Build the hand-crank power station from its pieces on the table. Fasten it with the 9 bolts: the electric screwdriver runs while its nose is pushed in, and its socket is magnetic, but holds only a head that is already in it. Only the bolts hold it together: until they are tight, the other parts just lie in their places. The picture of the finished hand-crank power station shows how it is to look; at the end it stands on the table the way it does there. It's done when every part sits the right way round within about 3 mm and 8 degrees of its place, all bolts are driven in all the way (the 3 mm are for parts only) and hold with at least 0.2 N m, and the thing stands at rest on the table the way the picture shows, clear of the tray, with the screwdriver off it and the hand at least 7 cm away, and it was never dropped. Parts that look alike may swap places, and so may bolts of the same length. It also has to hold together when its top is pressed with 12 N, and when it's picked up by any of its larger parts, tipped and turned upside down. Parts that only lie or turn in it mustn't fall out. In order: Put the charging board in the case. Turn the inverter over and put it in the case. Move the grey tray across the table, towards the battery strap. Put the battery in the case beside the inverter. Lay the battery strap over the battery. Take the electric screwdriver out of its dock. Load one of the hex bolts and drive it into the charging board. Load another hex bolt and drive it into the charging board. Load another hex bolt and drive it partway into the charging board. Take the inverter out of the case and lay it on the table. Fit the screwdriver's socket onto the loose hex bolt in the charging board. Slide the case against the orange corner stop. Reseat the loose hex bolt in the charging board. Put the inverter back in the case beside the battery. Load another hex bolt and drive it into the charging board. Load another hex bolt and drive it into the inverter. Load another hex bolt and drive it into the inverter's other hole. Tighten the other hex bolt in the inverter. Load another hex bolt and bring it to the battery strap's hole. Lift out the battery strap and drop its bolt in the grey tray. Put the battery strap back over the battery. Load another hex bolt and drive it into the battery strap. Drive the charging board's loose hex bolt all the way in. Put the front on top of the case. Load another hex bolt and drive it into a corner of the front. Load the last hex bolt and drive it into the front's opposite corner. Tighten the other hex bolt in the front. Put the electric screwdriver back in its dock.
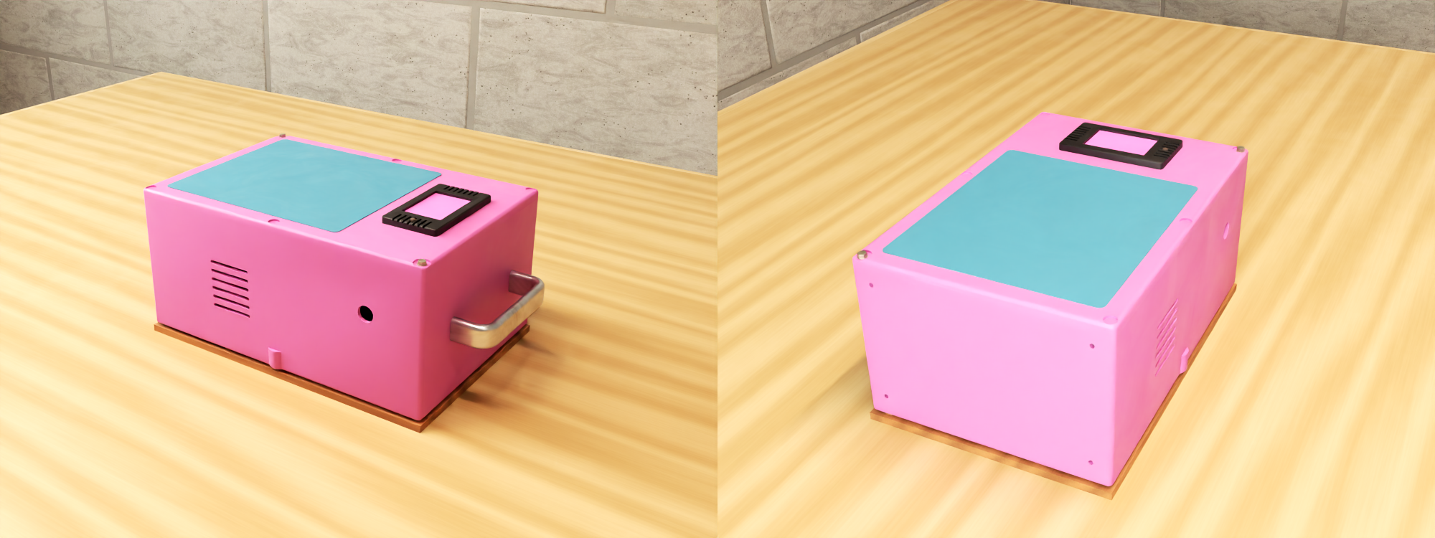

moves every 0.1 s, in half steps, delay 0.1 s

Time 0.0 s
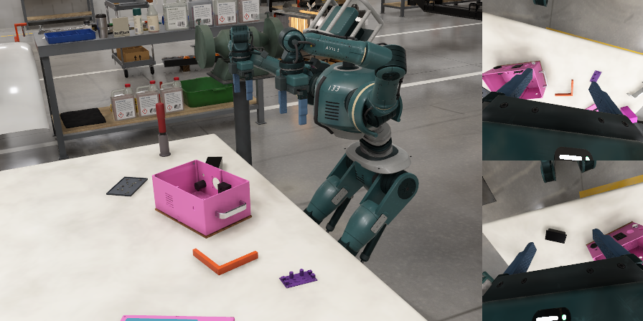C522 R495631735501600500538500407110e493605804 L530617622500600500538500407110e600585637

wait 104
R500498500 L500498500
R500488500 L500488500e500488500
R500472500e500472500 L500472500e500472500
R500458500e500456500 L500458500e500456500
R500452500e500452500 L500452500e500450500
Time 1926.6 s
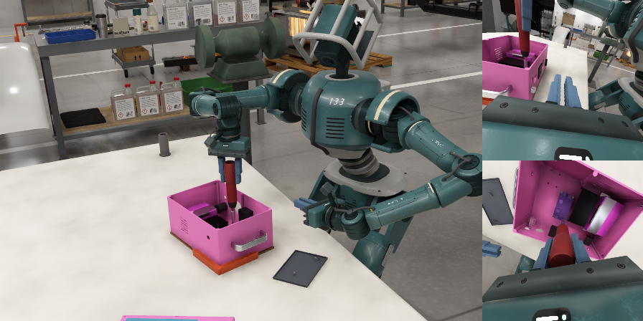C522 R485659608499600497406500533034e462621679 L531671598442509581581500558009e631636554

hold
hold
R500508502
hold
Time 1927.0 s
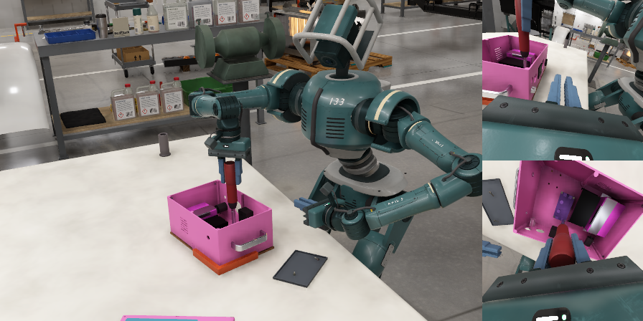C522 R485660608499600497406501533034e462621680 L531671597442509581581500558009e631636554

R498508502
R498508502
hold
hold
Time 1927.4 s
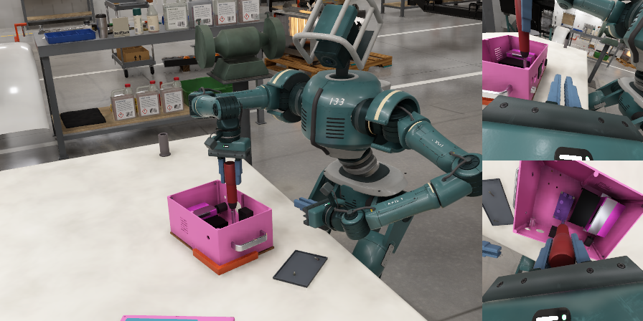C522 R485660608499600496406501533034e462621680 L531671598442509581581500558009e631636554

hold
hold
R500510502
hold
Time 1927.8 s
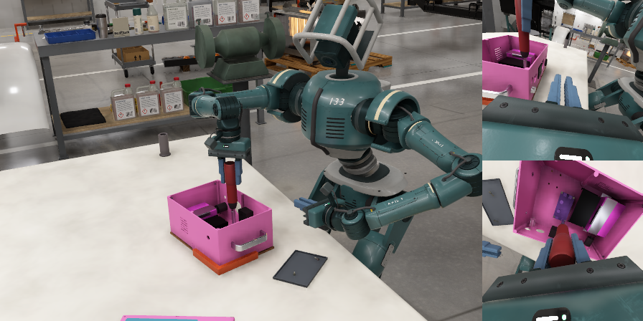C522 R485660608499600496406501533034e462621680 L531671598442509581581500558009e631636554

R498508502
hold
hold
hold
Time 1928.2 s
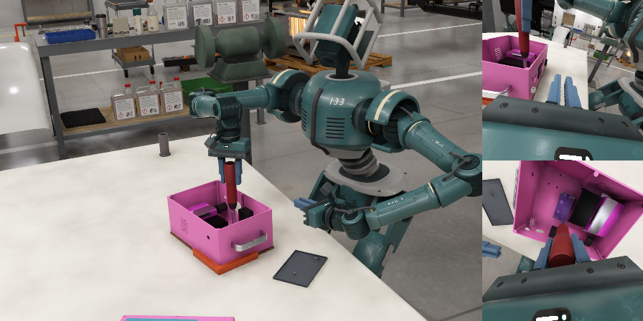C522 R485660608499600496406501533034e462621680 L531671598442509581581500558009e631636554

hold
hold
hold
hold
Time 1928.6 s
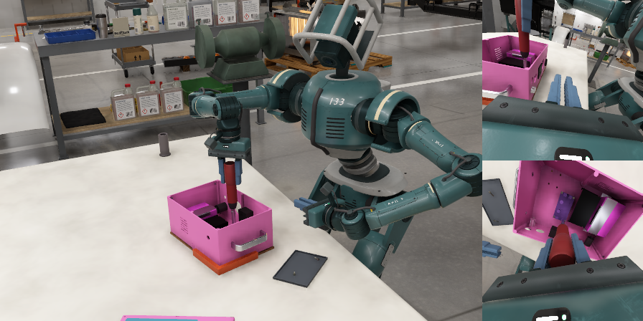C522 R485660608499600496406501533034e462621680 L531671598442509581581500558009e631636554

hold
hold
hold
hold
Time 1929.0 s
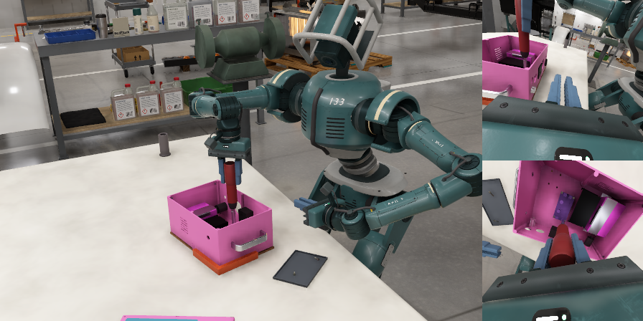C522 R485660608499600496406501533034e462621680 L531671598442509581581500558009e631636554

R500510502
hold
R498508502
R498508502
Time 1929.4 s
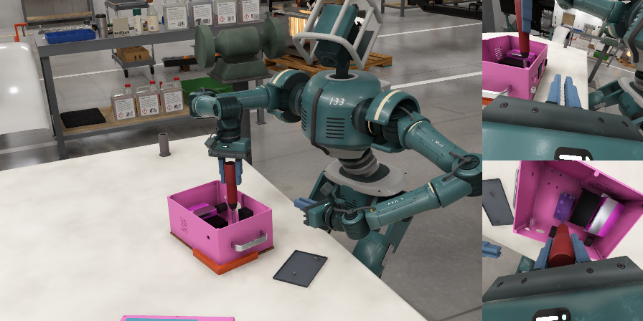C522 R485660608499600496406501533034e462621680 L531671598442509581581500558009e631636554

hold
hold
hold
hold
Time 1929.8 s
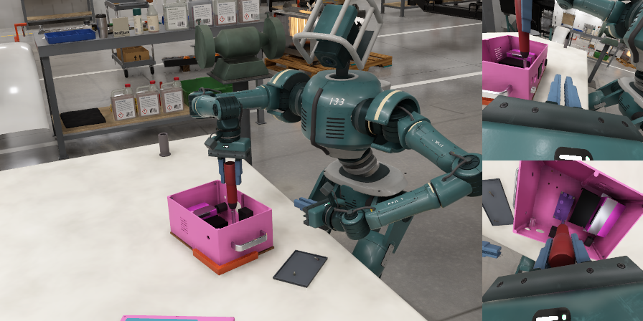C522 R485660608499600496406501533034e462621680 L531671598442509581581500558009e631636554

hold
hold
hold
hold
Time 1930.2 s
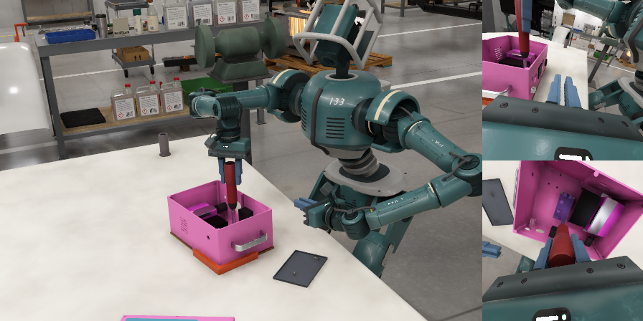C522 R485660608499600496406501533034e462621680 L531671598442509581581500558009e631636554

hold
hold
hold
hold
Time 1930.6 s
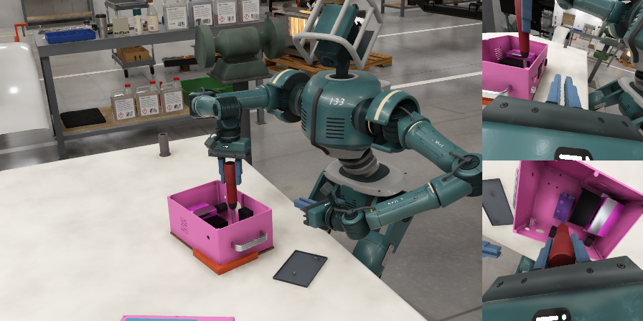C522 R485660608499600496406501533034e462621680 L531671598442509581581500558009e631636554

hold
hold
hold
hold
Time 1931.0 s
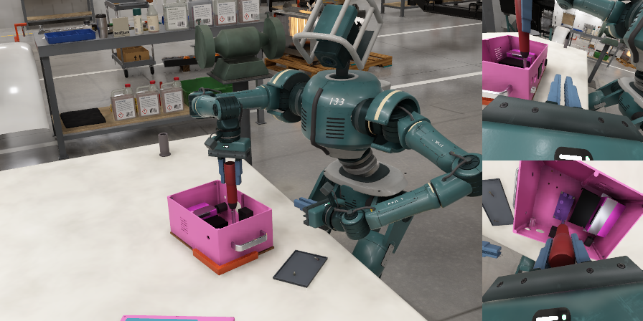C522 R485660608499600496406501533034e462621680 L531671598442509581581500558009e631636554

hold
hold
hold
hold
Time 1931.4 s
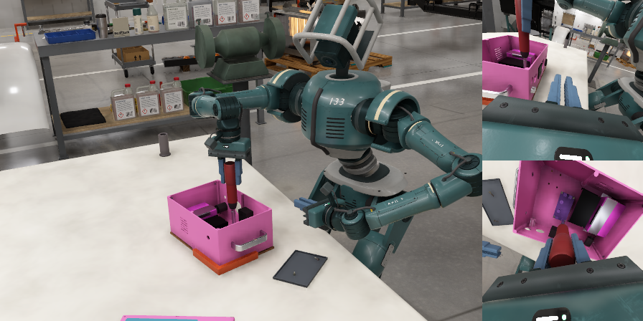C522 R485660608499600496406501533034e462621680 L531671598442509581581500558009e631636554

hold
hold
hold
hold
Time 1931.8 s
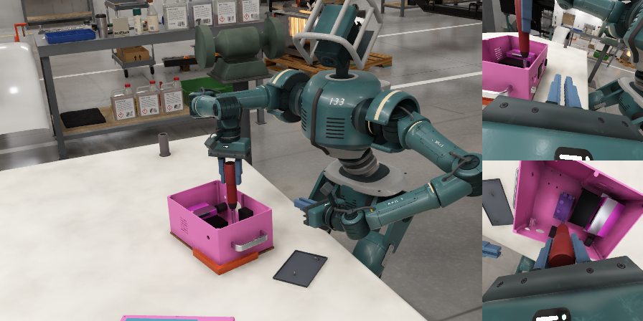C522 R485660608499600496406501533034e462621680 L531671598442509581581500558009e631636554

hold
hold
hold
hold
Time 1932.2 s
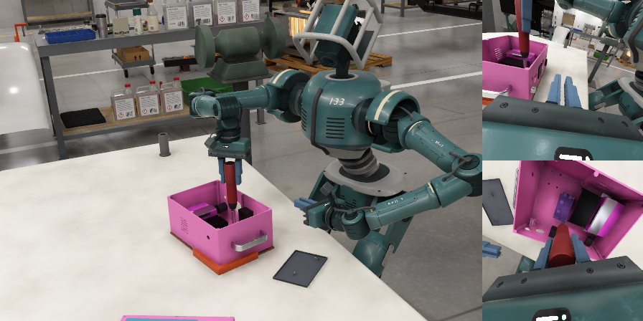C522 R485660608499600496406501533034e462621680 L531671598442509581581500558009e631636554

hold
hold
hold
hold
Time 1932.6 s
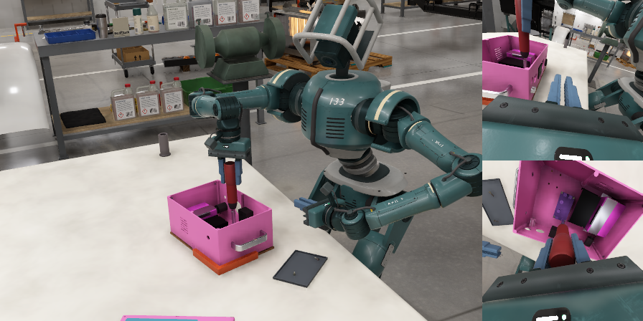C522 R485660608499600496406501533034e462621680 L531671598442509581581500558009e631636554

hold
hold
hold
hold
